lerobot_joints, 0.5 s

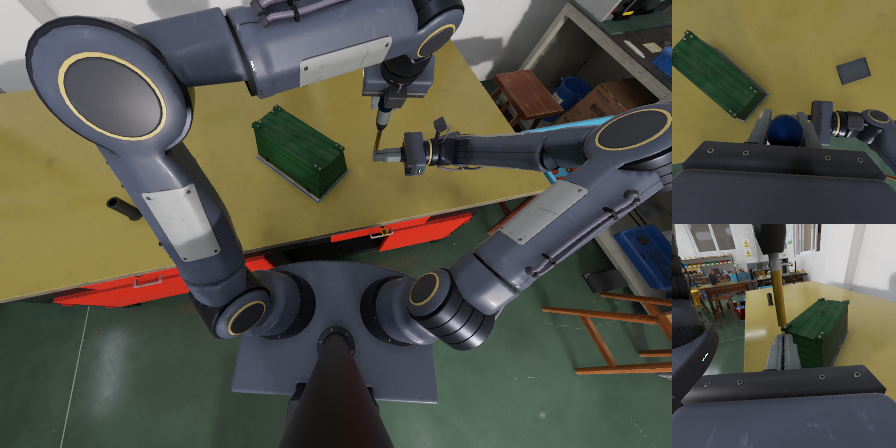R joints 30 41 18 103 52 69 43, 452 -91 970, 0 99 -15, 100 0 0, 2. L joints -36 34 23 77 -47 77 65, 459 -82 1128, 45 0 -89, 0 -100 0, 36. Torso joints 479. Base. Camera 31 1 1469, 39 2 -92, 5 -100 0
{"right_j1.pos": 29.5, "right_j2.pos": 41.0, "right_j3.pos": 18.2, "right_j4.pos": 102.8, "right_j5.pos": 51.5, "right_j6.pos": 68.7, "right_j7.pos": 42.9, "right_grip.pos": 2, "left_j1.pos": -36.2, "left_j2.pos": 33.5, "left_j3.pos": 23.3, "left_j4.pos": 77.4, "left_j5.pos": -46.5, "left_j6.pos": 77.3, "left_j7.pos": 64.5, "left_grip.pos": 32, "t1.pos": 479.4, "forward.pos": 0.0, "left.pos": 0.0, "turn_left.pos": 0.0}

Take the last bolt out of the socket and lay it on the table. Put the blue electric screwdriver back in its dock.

{"right_j1.pos": 29.5, "right_j2.pos": 40.9, "right_j3.pos": 18.2, "right_j4.pos": 102.8, "right_j5.pos": 51.6, "right_j6.pos": 68.6, "right_j7.pos": 42.9, "right_grip.pos": 0, "left_j1.pos": -36.1, "left_j2.pos": 33.1, "left_j3.pos": 23.4, "left_j4.pos": 76.5, "left_j5.pos": -46.2, "left_j6.pos": 78.3, "left_j7.pos": 63.7, "left_grip.pos": 0, "t1.pos": 479.5, "forward.pos": 0.0, "left.pos": 0.0, "turn_left.pos": 0.0}
